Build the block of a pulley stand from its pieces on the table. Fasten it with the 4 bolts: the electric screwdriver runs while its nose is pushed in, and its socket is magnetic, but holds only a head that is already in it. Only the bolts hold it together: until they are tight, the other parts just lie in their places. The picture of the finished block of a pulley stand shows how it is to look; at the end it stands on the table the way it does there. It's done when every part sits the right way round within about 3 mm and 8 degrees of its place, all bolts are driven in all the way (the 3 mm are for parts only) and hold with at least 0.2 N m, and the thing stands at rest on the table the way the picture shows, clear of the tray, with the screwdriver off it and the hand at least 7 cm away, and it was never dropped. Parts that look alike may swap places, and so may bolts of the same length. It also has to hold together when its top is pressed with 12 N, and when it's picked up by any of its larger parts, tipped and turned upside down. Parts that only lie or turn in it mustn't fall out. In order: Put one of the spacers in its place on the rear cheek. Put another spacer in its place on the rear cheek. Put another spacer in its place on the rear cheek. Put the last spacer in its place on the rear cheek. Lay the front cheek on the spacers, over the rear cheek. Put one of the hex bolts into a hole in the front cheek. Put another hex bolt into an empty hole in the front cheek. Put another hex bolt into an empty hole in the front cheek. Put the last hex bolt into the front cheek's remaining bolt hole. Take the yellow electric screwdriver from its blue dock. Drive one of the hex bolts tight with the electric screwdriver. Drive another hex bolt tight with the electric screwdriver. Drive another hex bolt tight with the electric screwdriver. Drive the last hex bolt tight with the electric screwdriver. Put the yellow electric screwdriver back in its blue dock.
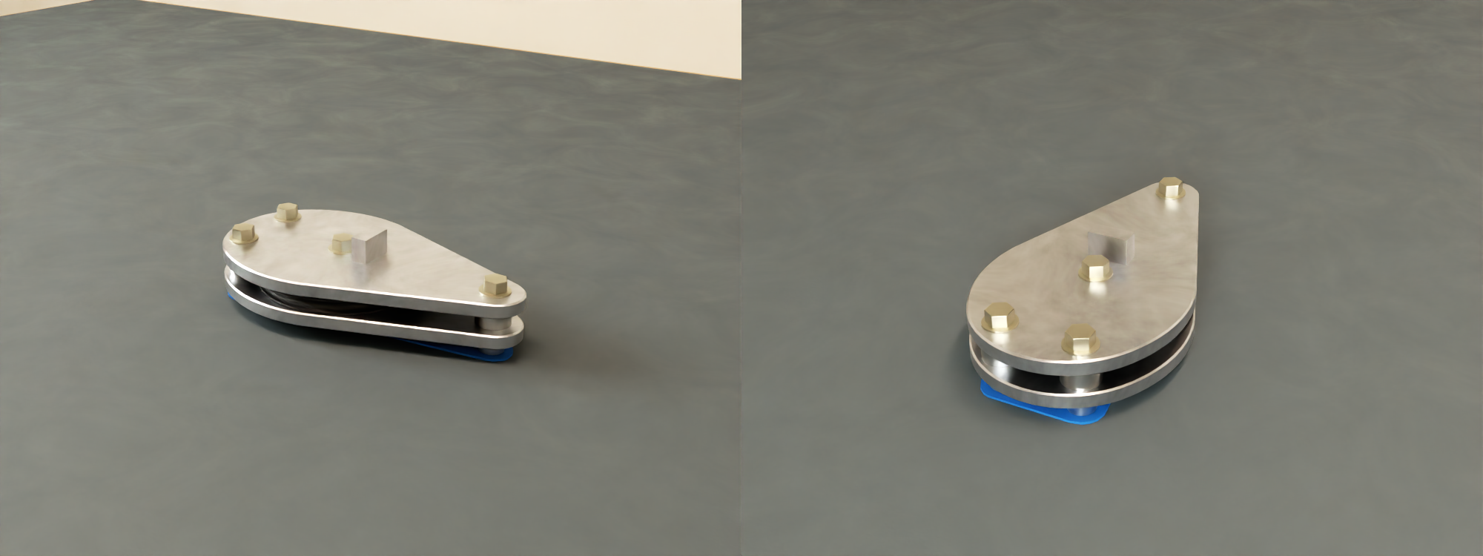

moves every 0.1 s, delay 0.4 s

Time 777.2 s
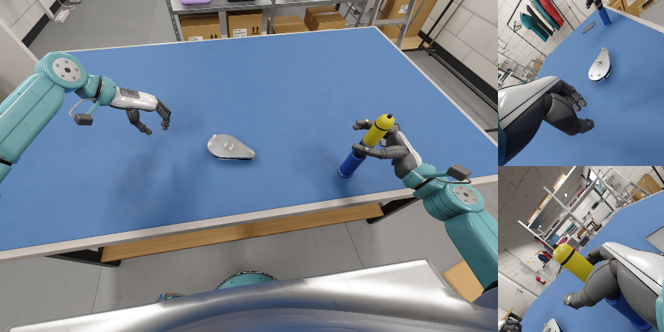C558 R567591330407500537537505593063t515508624i521586626m504586625e609587218 L433605349501600500412501452030t515475625i521431625m504430625e393563272 E492558

Rm500502501
R500500500
hold
hold
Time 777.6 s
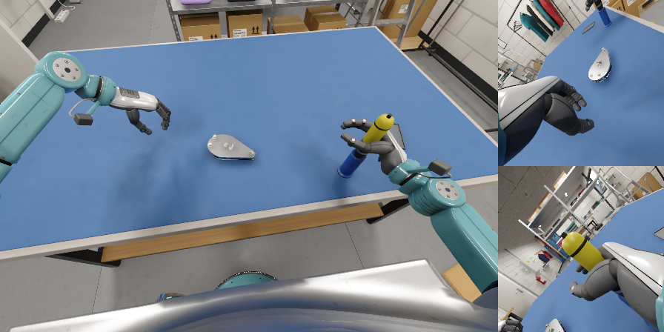C558 R561591333407500537537505593028t516531622i520571624m504578624e609587222 L433605349501600500412501452030t515475625i521431625m504430625e393563272 E492558

Rt501501500i500495499m500499500
Rt507512499i500474488m500487495
Rt513526494i500462466m501465473
Rt516539485i500471445m501464454
Rt510536483i500489457m501478449
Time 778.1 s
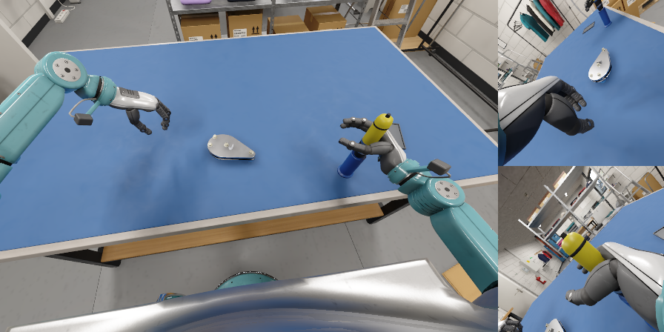C558 R561591333407500537537505593050t515515624i521579625m504579625e610587222 L433605349501600500412501452030t515475625i521431625m504430625e393563272 E492558

Rt505522487i500503478
Rt502513490i500505490m500500486
Rt502507493i500504488m500502489
Rt502508492i500504487m500502488
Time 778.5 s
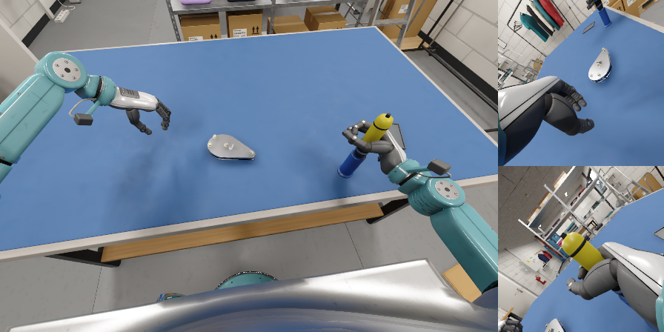C558 R561591333407500537537505593000t528540619i521540589m505545598e610587222 L433605349501600500412501452030t515475625i521431625m504430625e393563272 E492558

Rt502508493i500505486m500502487
Rt501508494i500506487m500503486
Rt501506496i500507485m500504486
Ri500507484m500505487
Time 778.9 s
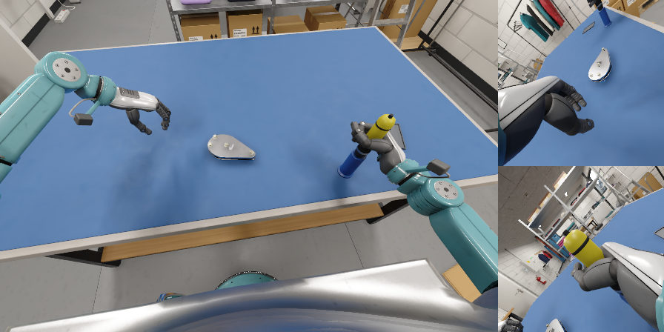C558 R561591333407500537537505593000t533560605i521539574m505539574e609588222 L433605349501600500412501452030t515475625i521431625m504430625e393563272 E492558

Rt501506496i501508484m500506486
R502500499499500499500i501509484m500506485
Rt501507496m500506484
Rm500507484
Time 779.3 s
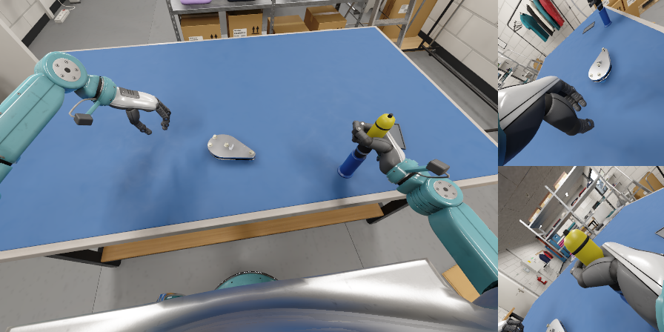C558 R560591333407499536536504593000t534563602i520539573m505538573e609588222 L433605349501600500412501452030t515475625i521431625m504430625e393563272 E492558

Rt500508496i501509483m500508483
hold
Rt500509495i501508483m500507482
Rm500507481
Rt500510494i500508482m500507482
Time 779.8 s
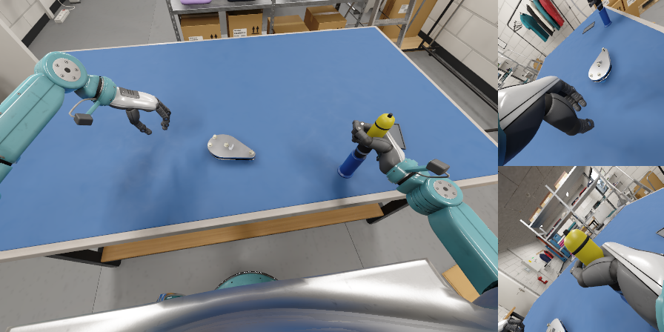C558 R560591333407499536536504593000t535563602i520538573m505538573e609588222 L433605349501600500412501452030t515475625i521431625m504430625e393563272 E492558

Rm500507482
Rt500510493m500507481
Rt499511493i501508482
Rt499510493i501508482m501508482
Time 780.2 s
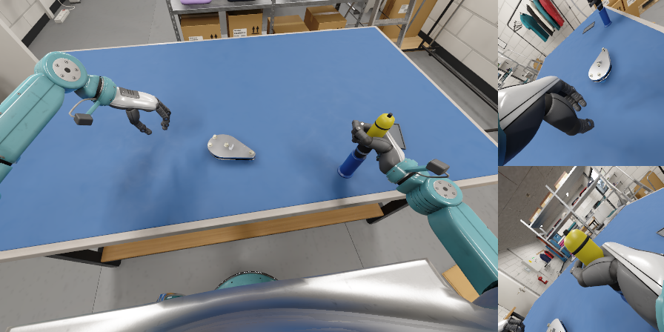C558 R560591333407499536536504593000t535563603i520538572m505537572e609588222 L433605349501600500412501452030t515475625i521431625m504430625e393563272 E492558

R505501499m501508482
Rt499509493i501508482
hold
Ri501508481
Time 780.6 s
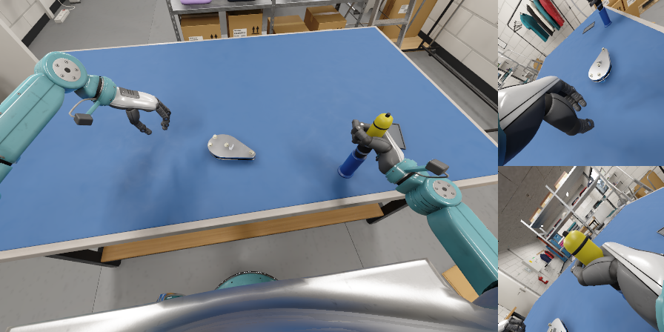C558 R560591333407498536536504593000t535565602i519537571m505536570e609589222 L433605349501600500412501452030t515475625i521431625m504430625e393563272 E492558

Rm501508482
hold
Ri502508481
hold
Rt498508494
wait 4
Rm502509483
hold
Rt498508495
hold
hold
Rm501508483
Ri501508480
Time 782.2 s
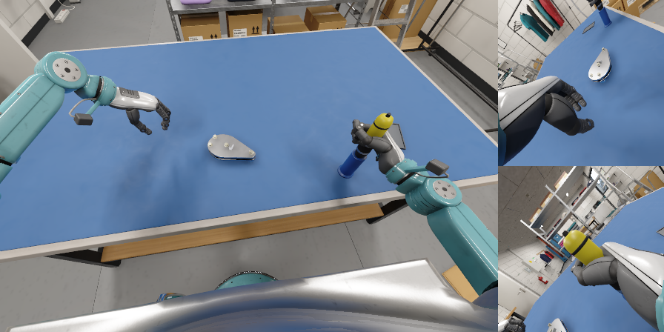C558 R560591333407498536536504593000t535566601i520537571m506536570e609589222 L433605349501600500412501452030t515475625i521431625m504430625e393563272 E492558

hold
hold
Rm500509483
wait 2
Rt498508495i502508480
R505500499
R504495499
R503487500
R503476500
R503468500t498508494m501509483
R503465500
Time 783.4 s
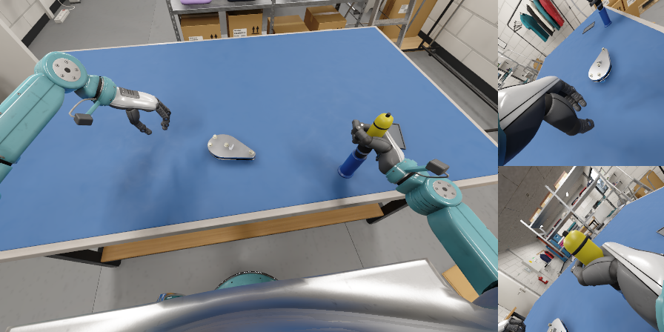C558 R560591333407498536536504593000t535565602i520537571m505536570e609588222 L433605349501600500412501452030t515475625i521431625m504430625e393563272 E492558

R503465500
R502465500
R497469500
R484480503500499498500
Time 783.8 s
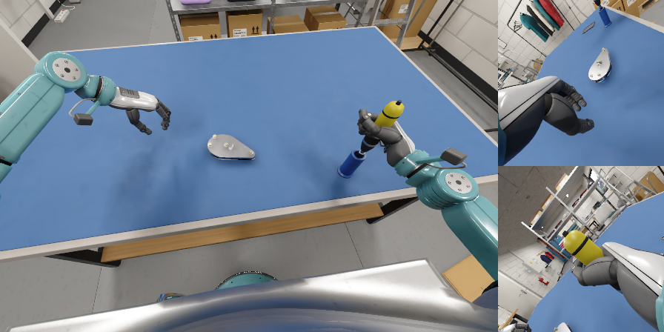C558 R560583333407498536536505593000t535565602i520537571m505536569e615583224 L433605349501600500412501452030t515475625i521431625m504430625e393563272 E492558

R470493505500497498500m501509484
R457503507500496499500e507489542
R451508508500495499500
R450509509500495499500e492508546
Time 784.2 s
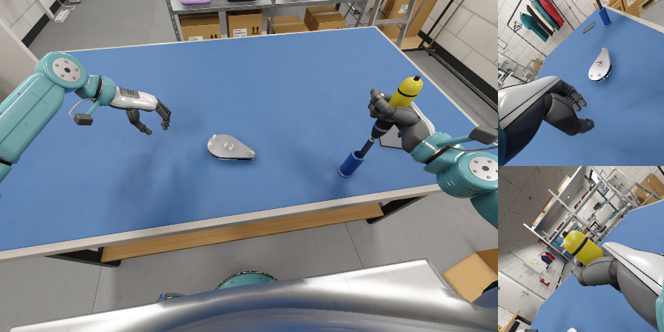C558 R559568333407498536536504593000t535565602i520536570m505535568e625569228 L433605349501600500412501452030t515475625i521431625m504430625e393563272 E492558

R451508510500496499500m501510486
R449507509500496500500
R448505508500495499500t497509494
R447503507500495499500i503509481
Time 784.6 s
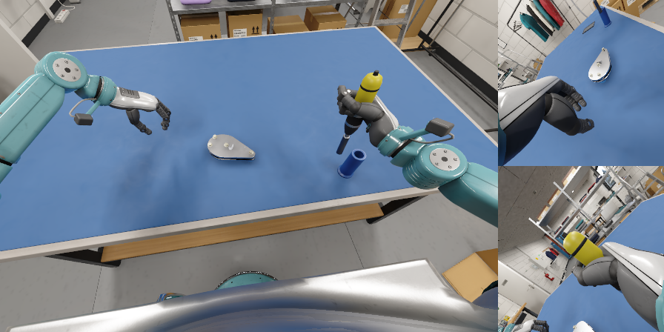C558 R541570336405498530530504595000t535565602i519536570m505535568e628565244 L433605349501600500412501452030t515475625i521431625m504430625e393563272 E492558

R447501508501496499500
R446499508501496500500
R445497509501495500500m502510487
R445497509500495500500t498509494
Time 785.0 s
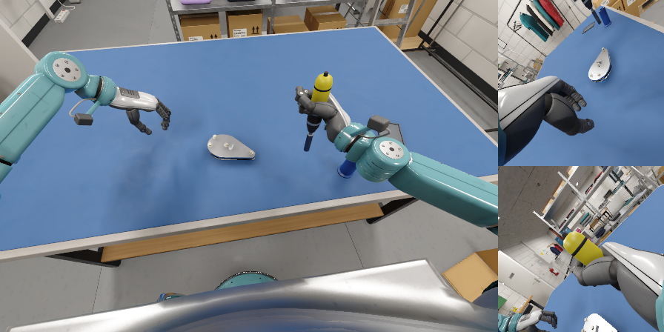C558 R520573340403497524524504597000t534565602i519536570m505535568e620573261 L433605349501600500412501452030t515475625i521431625m504430625e393563272 E492558

R446498508500496500500i502509482
R446498507501497499500
R446498507501496499500
R451498506m501510487
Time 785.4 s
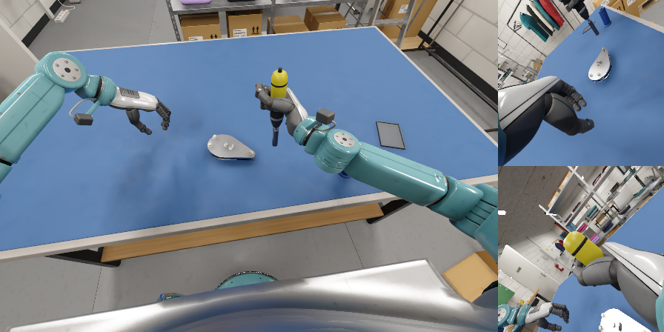C558 R498573344402496518518503598000t534565602i520536570m506535568e605581275 L433605349501600500412501452030t515475625i521431625m504430625e393563272 E492558

R459500505500497500500
R474505503m501511488
R486510501
R495512500
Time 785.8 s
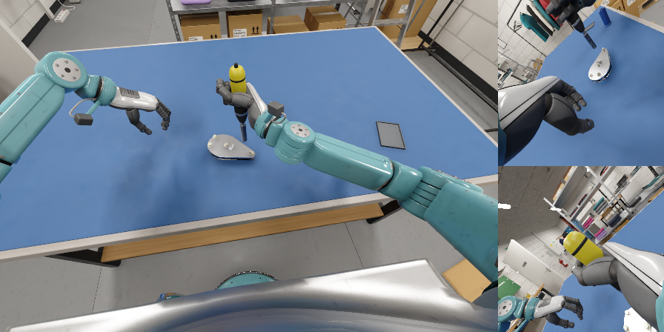C558 R476573347401496513513502599000t534565602i520536570m506535568e588584287 L433605349501600500412501452030t515475625i521431625m504430625e393563272 E492558

R498511499t498509495m500510488
R499507500i503509482
hold
R500499500500500499500
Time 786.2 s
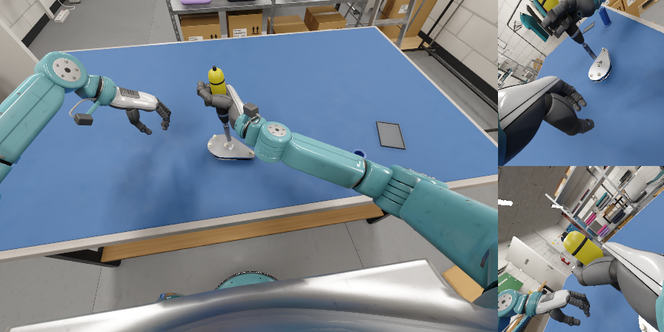C558 R467576348401495511511502599000t534565602i520536570m506536569e577586289 L433605349501600500412501452030t515475625i521431625m504430625e393563272 E492558

hold
Rt498510493
hold
hold
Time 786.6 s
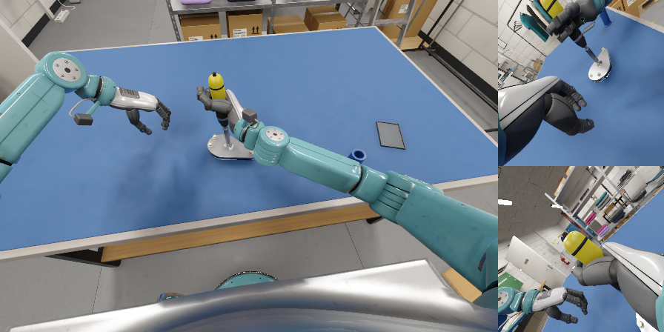C558 R467579348401495511511502599000t535565603i520536570m505536569e575588287 L433605349501600500412501452030t515475625i521431625m504430625e393563272 E492558

hold
Ri502509483
hold
hold
hold
hold
hold
hold
hold
Rt497510493
hold
hold
Rm501510488
hold
hold
hold
Rt498510493
Ri503509483
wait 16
Ri502509483
R499499499501500501500
R499499499502500503500
R500500499502500503500
hold
R500499500
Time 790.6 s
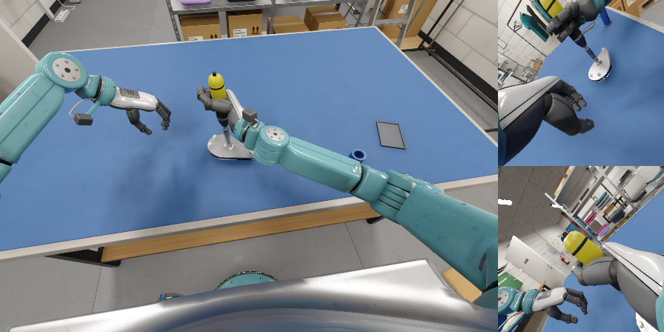C558 R467579348401495511511502599000t535565602i520536570m506536569e576588287 L433605349501600500412501452030t515475625i521431625m504430625e393563272 E492558

Ri502509484
Rt498510493
hold
hold
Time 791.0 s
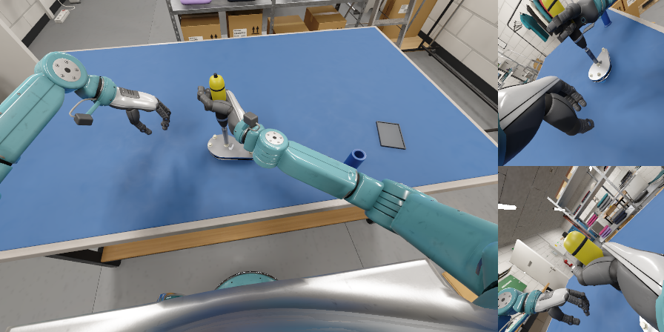C558 R467579348401491511511500599000t535565602i520536570m506536569e574592284 L433605349501600500412501452030t515475625i521431625m504430625e393563272 E492558

Rt499509494
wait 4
R500502500500500500500
R500504500
R500506499500500500500
R501506500
R500507500
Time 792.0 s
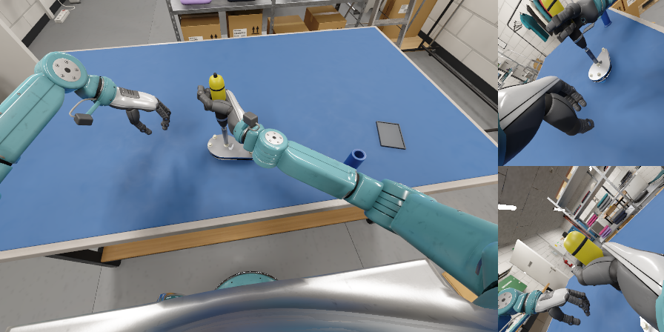C558 R467579348401491511511500599000t535565602i520537570m506536569e573592284 L433605349501600500412501452030t515475625i521431625m504430625e393563272 E492558

R500507500
R500507500
R501505500499500500500
R500503500i503509483
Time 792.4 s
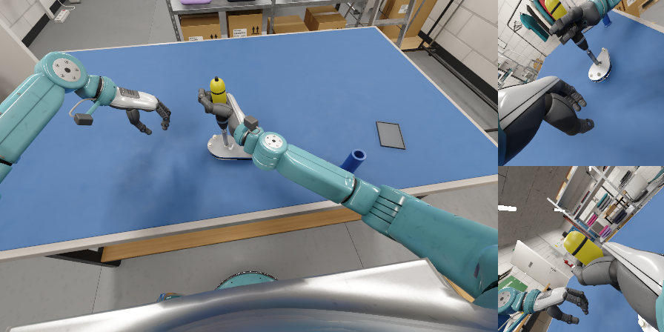C558 R467581348401490511511500599000t535566602i520537570m506536569e572594281 L433605349501600500412501452030t515475625i521431625m504430625e393563272 E492558

R500504500
hold
R500504500
R500505500m500510488
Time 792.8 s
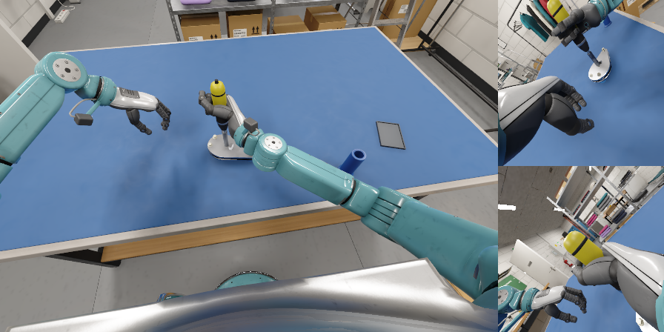C558 R467582348401491511511500599000t535566602i520537570m506536569e572594281 L433605349501600500412501452030t515475625i521431625m504430625e393563272 E492558

hold
Ri502509483
R501504500
R501505500
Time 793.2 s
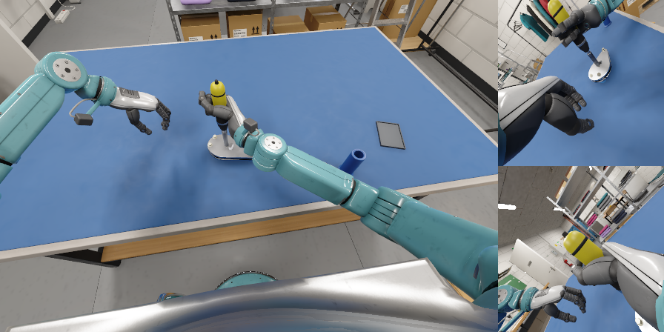C558 R467583348401491511511500599000t536565602i520537570m506536569e572594281 L433605349501600500412501452030t515475625i521431625m504430625e393563272 E492558

hold
Rt498508495
Rm500510487
R500504500
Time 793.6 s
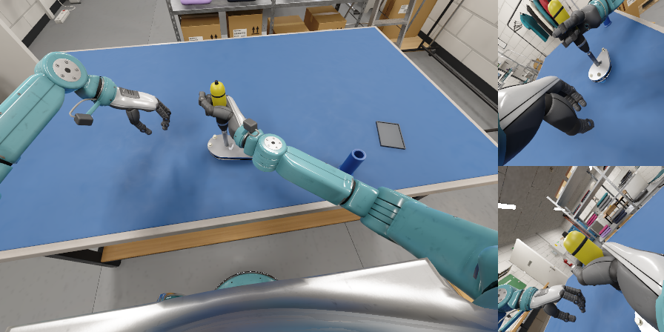C558 R467583348401491511511500599000t536565602i520537570m505536569e572594281 L433605349501600500412501452030t515475625i521431625m504430625e393563272 E492558

R500505500
hold
hold
hold
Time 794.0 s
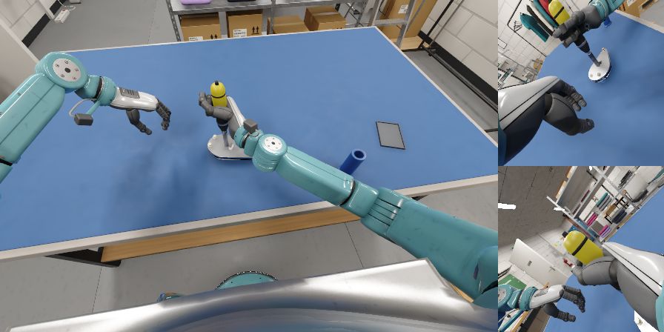C558 R467583348401491511511500599000t536565602i520536570m505536569e572594281 L433605349501600500412501452030t515475625i521431625m504430625e393563272 E492558

R501504500
Rm501510487
hold
R501504500i501509483
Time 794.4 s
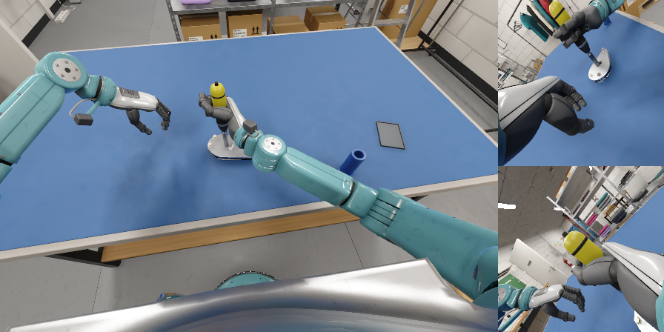C558 R467584348401491511511500599000t536565602i520536570m505536569e571595280 L433605349501600500412501452030t515475625i521431625m504430625e393563272 E492558

R500505500
hold
hold
R501504500
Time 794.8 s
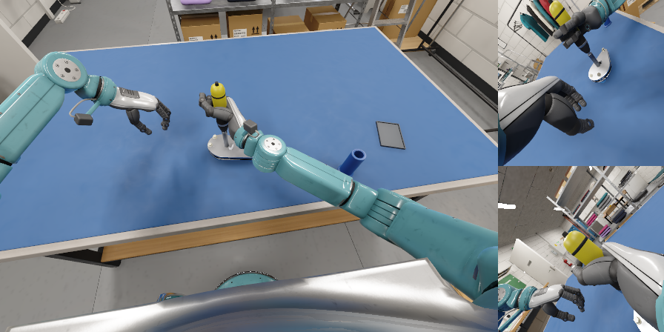C558 R467584348401491511511500599000t536565602i520536570m506536569e571595280 L433605349501600500412501452030t515475625i521431625m504430625e393563272 E492558

hold
R501504500i502509483
R501505500
hold
